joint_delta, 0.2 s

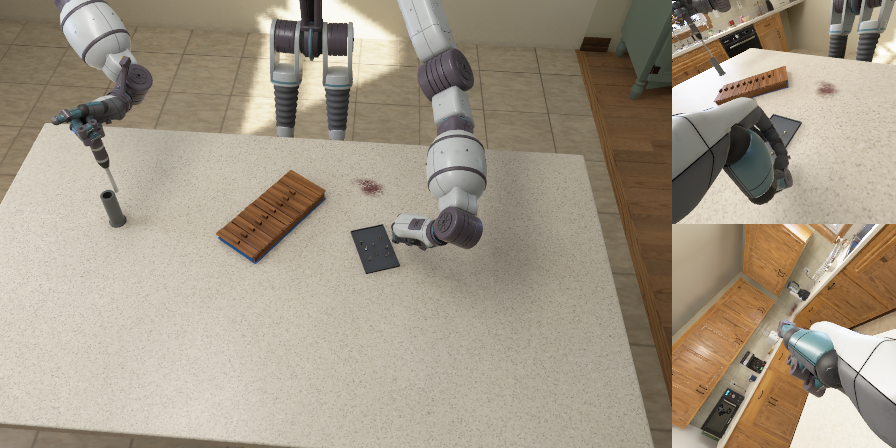R joints 88 74 -115 115 -36 -65 -146, 698 -428 354, 92 40 0, 40 -92 0, 0, tips 71 123 96, 33 57 70, 7 45 70. L joints 59 25 -34 39 73 -106 -104, 692 341 54, -22 6 -97, 35 94 -2, 0, tips 24 -48 133, 28 -64 135, 9 -54 86. Torso joints 560. Base. Camera 1721 210 1376, -63 -4 -77, -8 100 1

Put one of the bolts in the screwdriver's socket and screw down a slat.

R501500500500505503495500t500500500i500502499m501503498 L504489527468530477545500t500499499i500501499m500500500 B500500500
